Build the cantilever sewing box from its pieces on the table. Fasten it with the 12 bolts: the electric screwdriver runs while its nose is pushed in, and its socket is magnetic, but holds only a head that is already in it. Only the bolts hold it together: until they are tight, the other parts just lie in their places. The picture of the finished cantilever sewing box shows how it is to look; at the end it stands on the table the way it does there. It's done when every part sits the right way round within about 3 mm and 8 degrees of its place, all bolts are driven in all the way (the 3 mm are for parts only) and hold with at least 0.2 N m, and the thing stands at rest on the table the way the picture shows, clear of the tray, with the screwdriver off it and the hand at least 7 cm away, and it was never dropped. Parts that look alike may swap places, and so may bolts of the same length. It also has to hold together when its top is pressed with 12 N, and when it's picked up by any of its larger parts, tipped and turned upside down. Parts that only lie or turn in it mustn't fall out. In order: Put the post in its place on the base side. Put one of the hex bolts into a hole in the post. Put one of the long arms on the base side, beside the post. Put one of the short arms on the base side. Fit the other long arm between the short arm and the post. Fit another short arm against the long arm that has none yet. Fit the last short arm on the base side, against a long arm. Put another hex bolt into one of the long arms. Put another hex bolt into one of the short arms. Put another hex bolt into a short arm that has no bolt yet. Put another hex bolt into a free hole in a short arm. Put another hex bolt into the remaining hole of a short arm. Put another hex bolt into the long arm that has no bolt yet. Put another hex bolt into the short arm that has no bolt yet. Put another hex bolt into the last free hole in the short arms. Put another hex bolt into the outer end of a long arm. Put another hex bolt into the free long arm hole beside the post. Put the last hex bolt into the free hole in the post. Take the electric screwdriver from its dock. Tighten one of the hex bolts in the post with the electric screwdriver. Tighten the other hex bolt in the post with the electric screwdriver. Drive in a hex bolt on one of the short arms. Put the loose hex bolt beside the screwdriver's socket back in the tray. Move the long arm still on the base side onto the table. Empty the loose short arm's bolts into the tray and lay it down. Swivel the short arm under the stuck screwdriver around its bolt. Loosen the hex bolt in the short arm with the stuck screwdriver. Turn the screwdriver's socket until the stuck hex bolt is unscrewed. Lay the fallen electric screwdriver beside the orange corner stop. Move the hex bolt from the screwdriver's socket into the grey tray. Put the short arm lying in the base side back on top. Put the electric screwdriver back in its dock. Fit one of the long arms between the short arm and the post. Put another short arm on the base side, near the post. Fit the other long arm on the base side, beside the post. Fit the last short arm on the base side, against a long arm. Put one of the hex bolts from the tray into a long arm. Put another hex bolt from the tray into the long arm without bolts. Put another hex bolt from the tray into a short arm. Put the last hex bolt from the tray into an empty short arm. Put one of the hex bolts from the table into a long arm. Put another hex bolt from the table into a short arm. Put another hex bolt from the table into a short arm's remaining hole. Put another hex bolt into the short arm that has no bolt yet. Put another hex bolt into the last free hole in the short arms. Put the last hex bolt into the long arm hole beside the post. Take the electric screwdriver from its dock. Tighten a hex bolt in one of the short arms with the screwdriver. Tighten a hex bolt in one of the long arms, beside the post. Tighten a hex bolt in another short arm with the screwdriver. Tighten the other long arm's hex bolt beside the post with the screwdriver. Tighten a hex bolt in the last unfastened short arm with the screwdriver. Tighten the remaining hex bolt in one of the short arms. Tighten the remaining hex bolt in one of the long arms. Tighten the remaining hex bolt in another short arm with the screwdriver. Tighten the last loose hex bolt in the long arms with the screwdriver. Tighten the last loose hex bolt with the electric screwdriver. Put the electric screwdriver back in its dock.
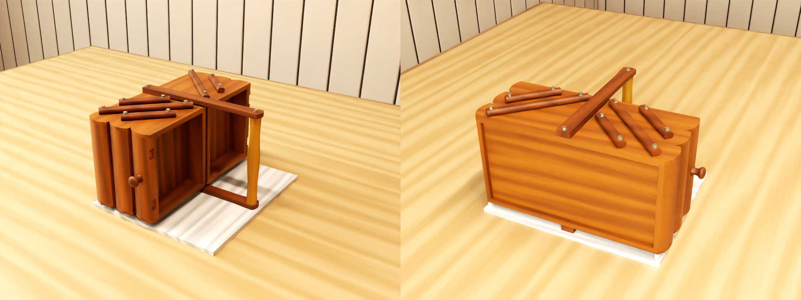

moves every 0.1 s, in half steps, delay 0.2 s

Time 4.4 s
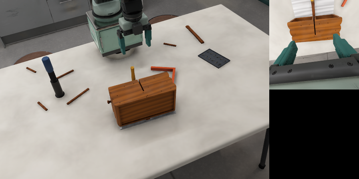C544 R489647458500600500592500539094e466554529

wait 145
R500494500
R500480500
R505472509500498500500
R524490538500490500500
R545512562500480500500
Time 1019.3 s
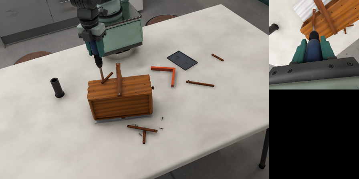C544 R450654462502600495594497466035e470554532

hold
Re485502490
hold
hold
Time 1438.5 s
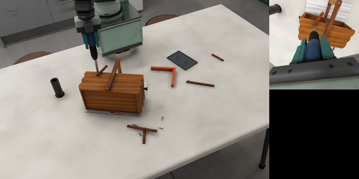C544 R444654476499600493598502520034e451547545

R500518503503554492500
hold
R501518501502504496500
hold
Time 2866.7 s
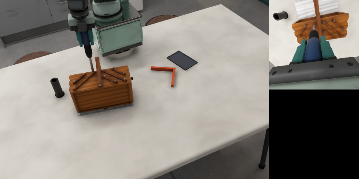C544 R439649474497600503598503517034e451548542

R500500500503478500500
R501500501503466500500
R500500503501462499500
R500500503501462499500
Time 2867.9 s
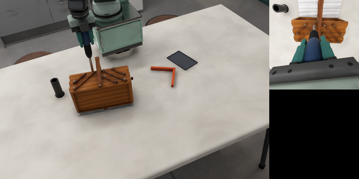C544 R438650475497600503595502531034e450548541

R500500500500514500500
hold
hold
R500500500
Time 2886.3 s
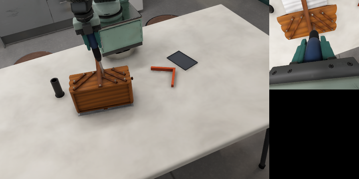C544 R448649467508600500598492518034e451549537

R500498500
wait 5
R499498501
R499498501499500499500
hold
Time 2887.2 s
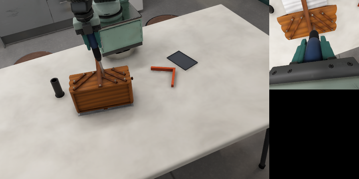C544 R448649468508600500598492518034e451549538

hold
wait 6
R500500500
hold
R500502500
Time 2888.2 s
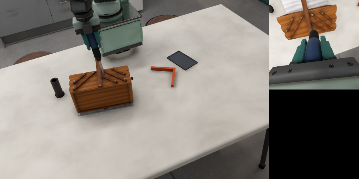C544 R448649468509600499598492518034e451549538

hold
R500500500
R500500500499494501500
R500500500497480500500
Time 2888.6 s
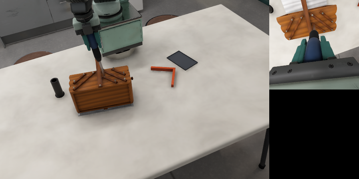C544 R448649468509600499598491518034e451549538

R500500500497468500500
R500500500497464500500
R500500500497462500500
R500500500497462500500
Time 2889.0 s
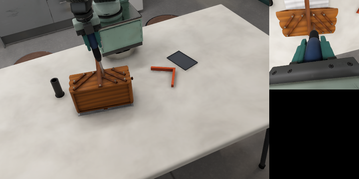C544 R448649468509600499592492538034e450549538

R500500500497474500500
R500500500500504500500
R500502500501528501500
R500502500503536500500
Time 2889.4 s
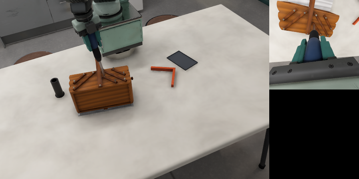C544 R448649468509600500586492551034e450549538

R500502500503538500500
R500502500503540500500
R500502500501532501500
R500502500500518500500
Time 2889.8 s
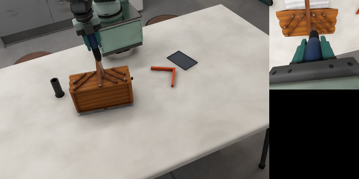C544 R448649468509600500596491525034e451549537

hold
hold
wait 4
R501502499499504501500
R503500500500520503500
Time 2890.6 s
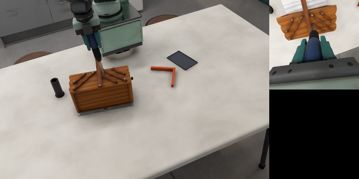C544 R448649468509600500598491517034e451549538

R504500499501532504500
R504500499503536503500
R504500499503538503500
R506500500501538504500
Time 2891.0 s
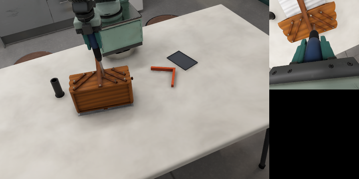C544 R449649468507600500600493497034e452549538

R506500500501538504500
R504500499500538503500
R504500499500528503500
R504500499500498503500
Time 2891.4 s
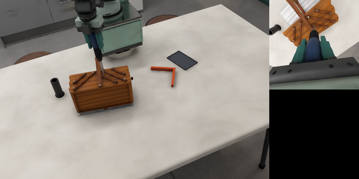C544 R450649468504600499595496468034e454549538

R504502499499472501500
R503502500499464501500
R504502502499462501500
R504502502500460503500
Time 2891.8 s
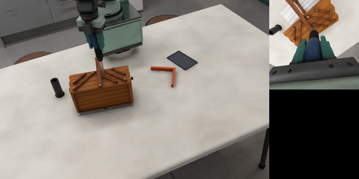C544 R450649468502600499598498480034e454549538

R504502502500460503500
R503502500501462501500
R503502500500466500500
R503502500500480500500
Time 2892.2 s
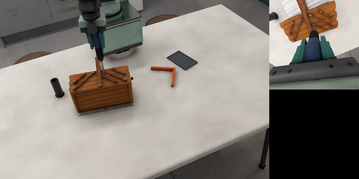C544 R451649468500600499600500509034e454549538

hold
R500502500
hold
hold
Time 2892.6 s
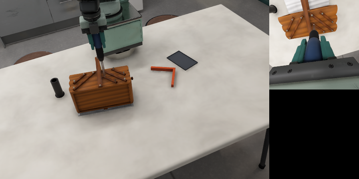C544 R452649468500600500598500518034e454549538

hold
hold
R500500500
R500496497
R502492493
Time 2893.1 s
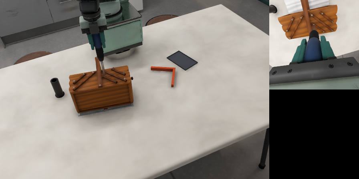C544 R452649468500600500598500518034e454549538

R502492487
R502496487
R500498492
hold
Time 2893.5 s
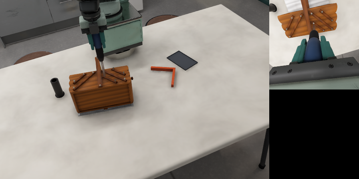C544 R452648466500600500598500518034e454549537

R500498500
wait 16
R499498501
R498498507
R498498510
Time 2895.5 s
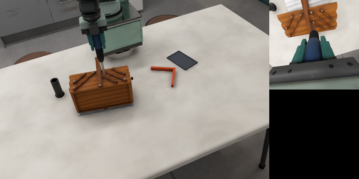C544 R452648465500600499598500518034e454549537

R497498511
R497500511
R498500507
R500498503
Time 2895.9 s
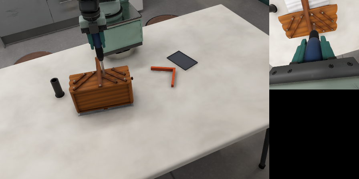C544 R451649468500600500598500518034e454549539

hold
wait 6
R500500500
R500502500
R500502500
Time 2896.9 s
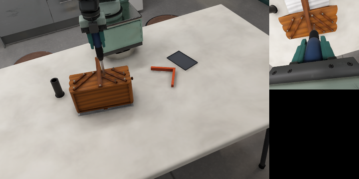C544 R451649468500600499598500518034e454549539

hold
R500500500
R500502500
R500502500500490500500
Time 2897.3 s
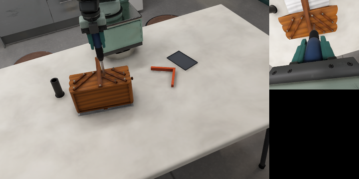C544 R451649468500600500598500518034e454549538

R500502500500474500500
R500502500500466500500
R501502499500462500500
R501502499500462500500
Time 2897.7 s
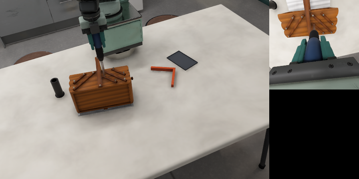C544 R451649468501600500594500533034e453549538

R500502497499462499500
R500502497497482500500
R500502497497512500500
R500502497497532500500
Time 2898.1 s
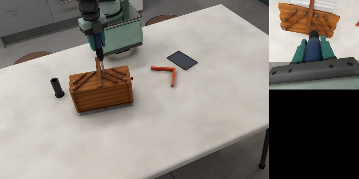C544 R451649468500600500584500554034e453549538

R500502497497538500500
R500502497497540500500
R500502497497540500500
R500502497499530501500
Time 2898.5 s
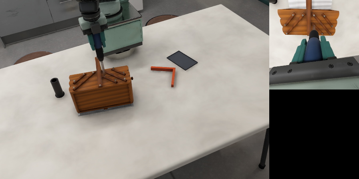C544 R451649468501600500595499531034e453549538

hold
R501502499497504500500
hold
hold
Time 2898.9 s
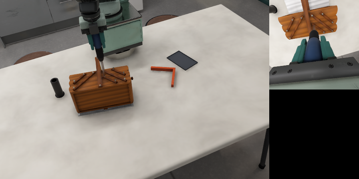C544 R451649468500600501598500518034e454549538

R499502499
hold
hold
R500502497497512500500
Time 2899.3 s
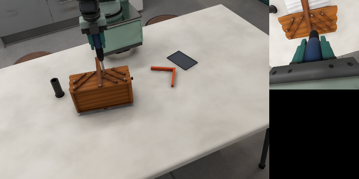C544 R451649468501600500598499518034e454549538

R501502499497528500500
R501502499497538503500
R501502499497538503500
R500502497497540500500
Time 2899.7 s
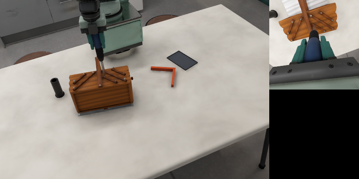C544 R452649468500600500600500501034e454549538

R500502497496540501500
R500502497496538501500
R501502499497538500500
R501502499497516500500
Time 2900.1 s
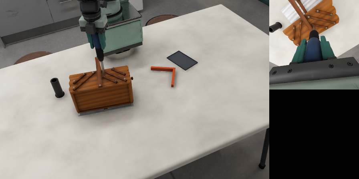C544 R451649468499600500596501473034e455549538

R501500499497484500500
R499498499497468500500
R499498499497462500500
R500500500499462501500
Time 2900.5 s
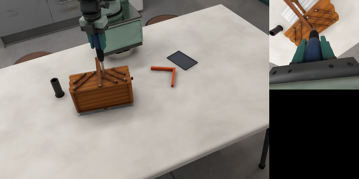C544 R452650468499600499597500477034e455549538

R500500500499462501500
R500500500497462500500
R497500500497464500500
R499500499499474501500
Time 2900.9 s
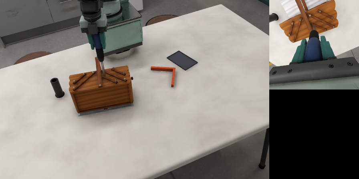C544 R452650468500600498600500506034e454549539

hold
hold
hold
hold
